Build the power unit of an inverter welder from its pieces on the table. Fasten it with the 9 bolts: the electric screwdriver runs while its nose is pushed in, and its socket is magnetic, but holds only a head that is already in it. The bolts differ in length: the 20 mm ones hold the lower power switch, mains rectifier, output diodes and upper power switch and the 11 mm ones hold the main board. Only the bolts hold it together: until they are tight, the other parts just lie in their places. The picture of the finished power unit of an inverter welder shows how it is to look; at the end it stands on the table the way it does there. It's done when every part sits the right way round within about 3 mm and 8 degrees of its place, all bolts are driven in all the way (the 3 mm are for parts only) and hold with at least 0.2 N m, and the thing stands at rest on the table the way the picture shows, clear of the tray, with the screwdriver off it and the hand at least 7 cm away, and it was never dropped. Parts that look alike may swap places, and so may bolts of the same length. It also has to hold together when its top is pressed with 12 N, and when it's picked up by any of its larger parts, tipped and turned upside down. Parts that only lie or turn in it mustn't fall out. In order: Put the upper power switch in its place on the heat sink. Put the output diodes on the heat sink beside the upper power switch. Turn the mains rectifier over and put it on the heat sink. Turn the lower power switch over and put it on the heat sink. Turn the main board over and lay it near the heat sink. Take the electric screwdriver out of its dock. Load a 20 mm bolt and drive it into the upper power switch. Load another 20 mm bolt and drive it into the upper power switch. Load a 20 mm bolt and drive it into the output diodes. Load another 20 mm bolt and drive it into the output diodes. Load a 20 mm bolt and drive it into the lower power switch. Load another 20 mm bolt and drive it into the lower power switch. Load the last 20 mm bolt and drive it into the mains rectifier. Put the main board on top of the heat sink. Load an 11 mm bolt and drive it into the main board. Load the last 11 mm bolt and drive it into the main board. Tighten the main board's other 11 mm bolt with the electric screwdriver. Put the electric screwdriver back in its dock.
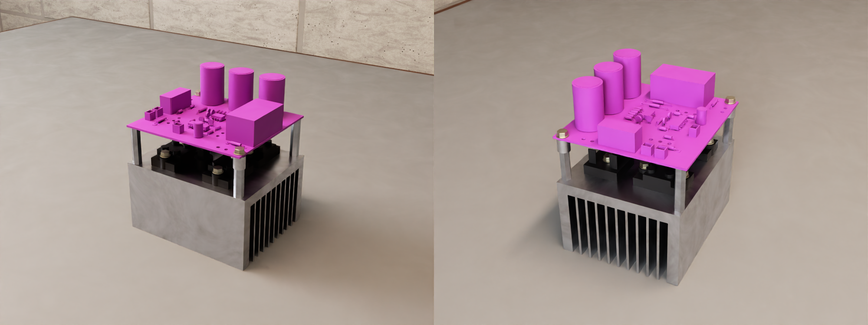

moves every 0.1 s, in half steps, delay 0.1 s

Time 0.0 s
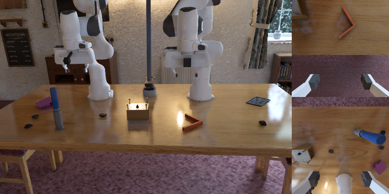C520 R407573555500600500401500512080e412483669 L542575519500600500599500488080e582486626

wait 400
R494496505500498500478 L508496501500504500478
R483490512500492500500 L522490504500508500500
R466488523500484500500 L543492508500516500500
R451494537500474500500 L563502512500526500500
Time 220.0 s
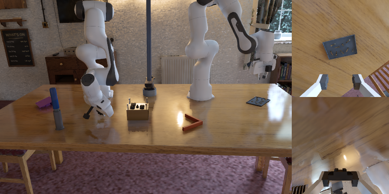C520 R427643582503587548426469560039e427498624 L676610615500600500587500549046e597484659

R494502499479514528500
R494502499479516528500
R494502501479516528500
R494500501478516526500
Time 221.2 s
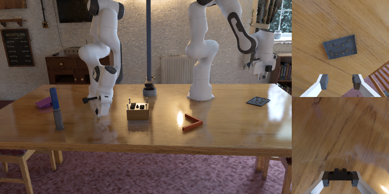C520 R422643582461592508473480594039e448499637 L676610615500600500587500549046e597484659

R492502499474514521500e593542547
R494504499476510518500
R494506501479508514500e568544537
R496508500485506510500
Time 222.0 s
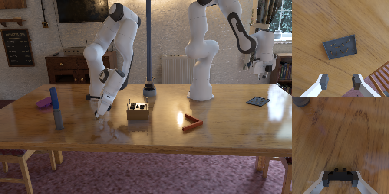C520 R421646581446584493487500599039e470512648 L676610615500600500587500549046e597484659

hold
hold
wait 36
R500502500500500498515
R500502500500500498513
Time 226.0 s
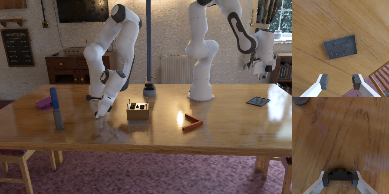C520 R421646581446584493487500599039e470513648 L676610615500600500587500549046e597484659

hold
hold
hold
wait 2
R504490502e504498518
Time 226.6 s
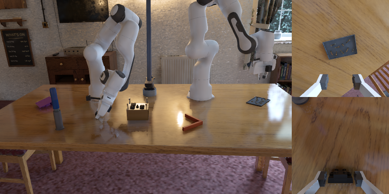C520 R421647581446584493487500599052e470513647 L676610615500600500587500549046e597484659

R510474503
R510466501503500486500e474464523
R502468500505500465500
R494480501506500455500
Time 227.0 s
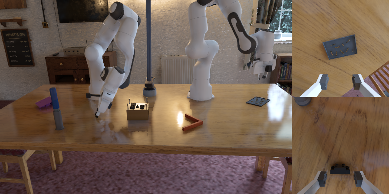C520 R422641582457590494486500599052e462505649 L676610615500600500587500549046e597484659

R492492499506502459500
R492498499506502463500
R492498499505500465506
R492496499503500468500e407478471
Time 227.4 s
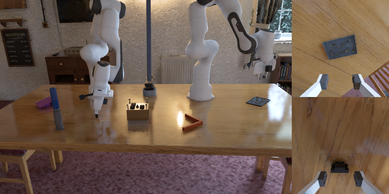C520 R421640582483599498486499599054e437494638 L676610615500600500587500548046e597484659

R494496497503502472500
R494498497504502476500
R494498499504502478500
R494498501504500478500
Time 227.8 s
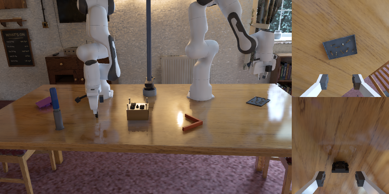C520 R419639581502600500486500599058e425492635 L676610615500600500587500548046e597484659

R494498499504500476500
R490500499507500465500
R486500499509500449500
R484500498510502437500
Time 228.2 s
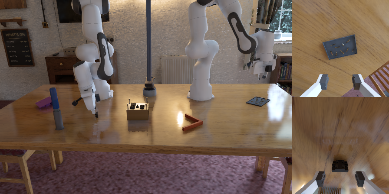C520 R418639581527596504486500599058e417491633 L676610615500600500587500548046e597484659

R484500498509502433500
R484498498510500437500
R484498500509500447500
R488500499506500461500
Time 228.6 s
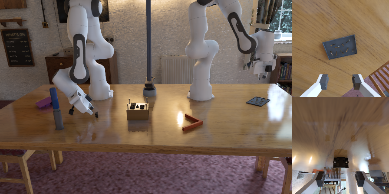C520 R415638580565575509486501599058e407496626 L676610615500600500587500549046e597484659

R492502501505502473500
R494502503504502483500
hold
hold
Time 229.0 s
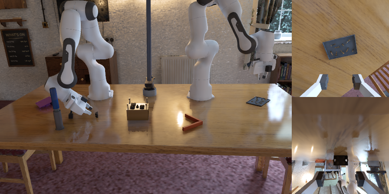C520 R414639580575566510487500599058e403499621 L676610615500600500587500548046e597484659

hold
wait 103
R502502500
R510510501
R520522502
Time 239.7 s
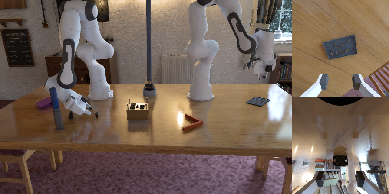C520 R414639580575566510487500599058e404499621 L676610615500600500587500549046e597484659

R529528505
R529528505
R522520504
R514514503
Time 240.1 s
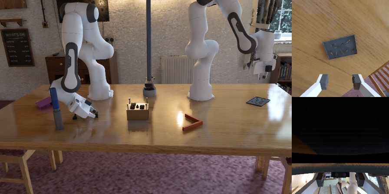C520 R420645581575565510487500599058e405502617 L676610615500600500587500548046e597484659

R506506501
R504504500
R504502500
hold
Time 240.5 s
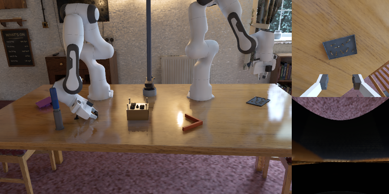C520 R421646581575566510487500599058e406503616 L676610615500600500587500549046e597484659

hold
R500500500500500500460
R500500500500500500460
R500500500500500500460
R500500500500500500460
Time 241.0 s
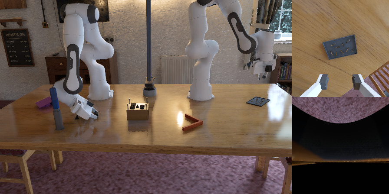C520 R421646581575566510487500599040e406503616 L676610615500600500587500549046e597484659

R500500500500500500460
hold
R500498500
R500488500498500502500
R500480500499500508500
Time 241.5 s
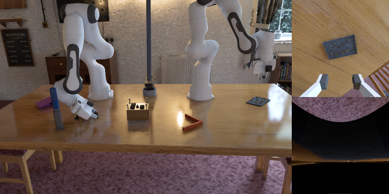C520 R421645582575566510487500599039e406502617 L676610615500600500587500548046e597484659

R502482500498500518500
R502490500497500528500
R504496500495500535500
R504498500496498539500
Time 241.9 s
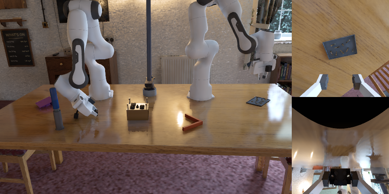C520 R422643581562578508487500599039e410497624 L676610615500600500587500549046e597484659

R504500502496498539500
R502502500494500539500
R502504500494500539500
R502502500494500541500
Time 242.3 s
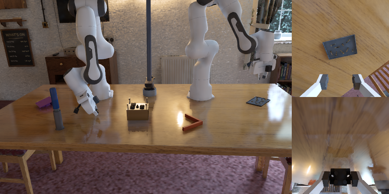C520 R422643582535594505487500599039e417494628 L676610615500600500587500549046e597484659

R502502502496500541500
R502502502496500539500
R502504500494498539500
R502502500494498539500
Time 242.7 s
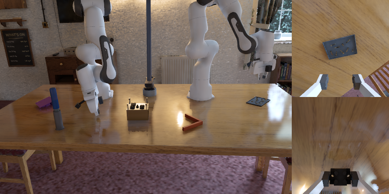C520 R422643582511599502487499599039e424494630 L676610615500600500587500549046e597484659

R504502500495498531500
R504500500494500525500
R500502502496500520500
R500500500496498520500
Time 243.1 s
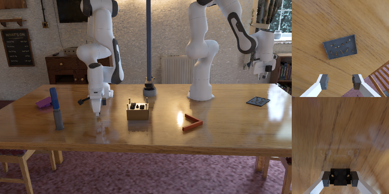C520 R423644582492600499487499599039e435496633 L676610615500600500587500549046e597484659

R500502500497498526500
R502502502495500535500
R502500500494500539500
R504498498494498539500
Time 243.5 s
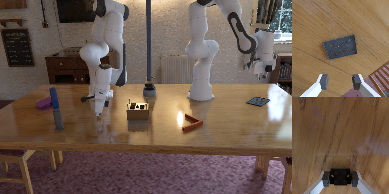C520 R423644582470595497488499599039e455502641 L676610615500600500587500549046e597484659

R504500498494498537500
R502502500495500533500
R502506500496500524500
R502508500498498516500
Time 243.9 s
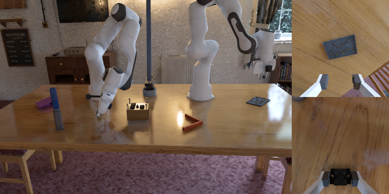C520 R423644582449586494487500599039e473514654 L676610615500600500587500549046e597484659

R500510502499498510500
R500510500
R500510500
R500508500
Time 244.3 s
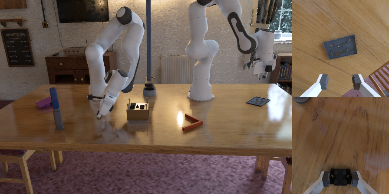C520 R423647582445583493487500599039e476518655 L676610615500600500587500549046e597484659

hold
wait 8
R500500500500500500514
R500500500500500500513
hold
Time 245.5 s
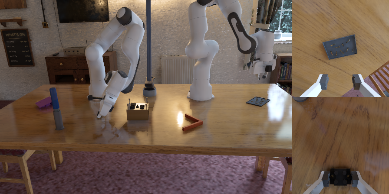C520 R423647582446584493487500599043e476518654 L676610615500600500587500549046e597484659

hold
hold
hold
R500498500
R504484502
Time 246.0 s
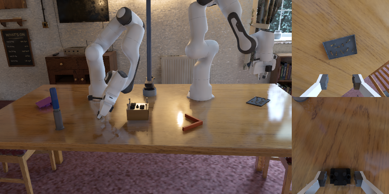C520 R423646582446584493487500599052e476518654 L676610615500600500587500549046e597484659

R510470501502498498500
R512470501511482493500
R508478501523464488500
R502488500531452485500
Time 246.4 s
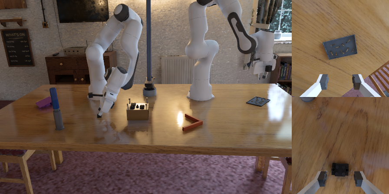C520 R425641582451587493473492596052e470510656 L676610615500600500587500549046e597484659

R500494500530446481500
R500498500528442479500
R500498500526440479500
R500498498524440480500
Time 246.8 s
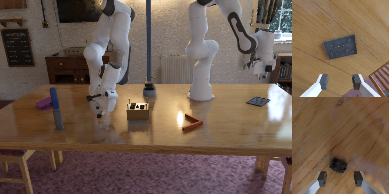C520 R425640582466594495434480572052e453499645 L676610615500600500587500549046e597484659

R498500500522440480500
R498502500520440478500
R500500500516440478500
R500498498512440477500
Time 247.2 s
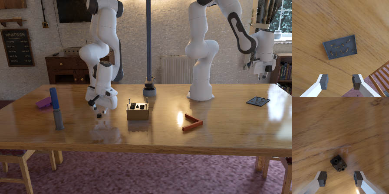C520 R425640582483598498407484532052e435494637 L676610615500600500587500548046e597484659

R498498500510442479500
R496498498508452481500
R498500500505462485491
R500500500503474488500
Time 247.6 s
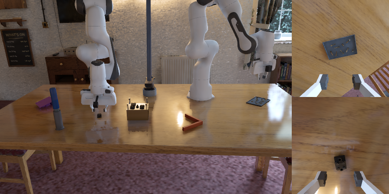C520 R425640582496600499400496495048e422492634 L676610615500600500587500548046e597484659

R500500500501484492500
R500500500502492496500
hold
hold
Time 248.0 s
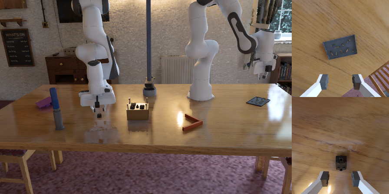C520 R425640582500600500401500486043e419492633 L676610615500600500587500549046e597484659

hold
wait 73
R498512500
R498526500
R496534500
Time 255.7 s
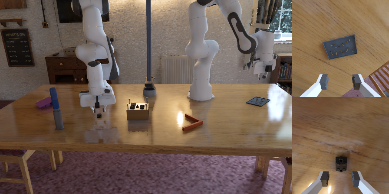C520 R425643582500600500401500487043e419493630 L676610615500600500587500549046e597484659

R498530500
R498522500
R500512500
hold
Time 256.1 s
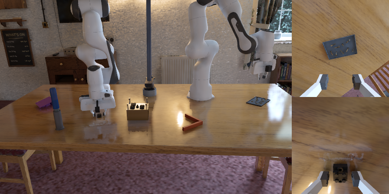C520 R424648582500600500401500487043e420497624 L676610615500600500587500548046e597484659

R500502500
R500500500500500500460
R500500500500500500460
R500500500498500500460
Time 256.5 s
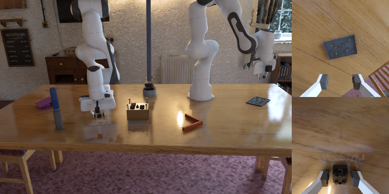C520 R424648582500600500401500487025e420497624 L676610615500600500587500549046e597484659

R500500500500500500468
hold
hold
hold
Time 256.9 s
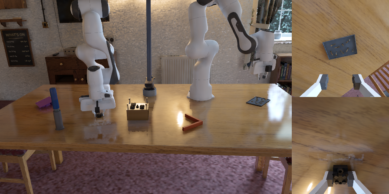C520 R424648582500600500401500487025e420497624 L676610615500600500587500549046e597484659

R502486500500498500500
R502470500500496500500
R507454493498486500500
R513448491500474500500
R519452486500466500500
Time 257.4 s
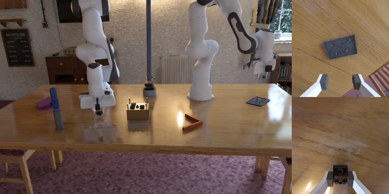C520 R425641581500600499402500479025e419492634 L676610615500600500587500549046e597484659

R519462484502464500500
R519468484502462500500
R521468484500462500500
R522470484500464500500
